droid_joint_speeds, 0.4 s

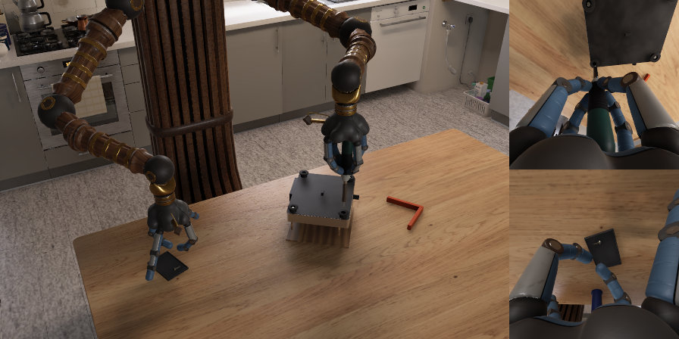R joints 62 57 -101 91 57 -79 172, 650 -331 843, 1 4 -100, -73 -68 -3, 16, tips 0 -18 163, 146 0 158, 0 18 163, -146 0 158. L joints 30 73 -83 76 70 -94 43, 804 166 1063, 1 3 -100, -100 2 -1, 23, tips 0 22 178, 15 -4 177, -7 -21 177, -28 7 177. Torso joints 488. Base. Camera 1850 -609 1832, -78 36 -51, 44 90 -4

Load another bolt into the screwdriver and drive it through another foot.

[-0.01, -0.29, 0.22, -0.12, -0.29, -0.18, -0.10, 0.92, 0.000, 0.000, 0.000, 0.000, 0.000, 0.000, 0.000, 0.000, 0.000, 0.000, 0.000, 0.000, 0.00, 0.00, 0.00, 0.00, 0.00, 0.00, 0.00, 0.96, 0.000, 0.000, 0.000, 0.000, 0.000, 0.000, 0.000, 0.000, 0.000, 0.000, 0.000, 0.000, 0.000, 0.000, 0.000, 0.000]
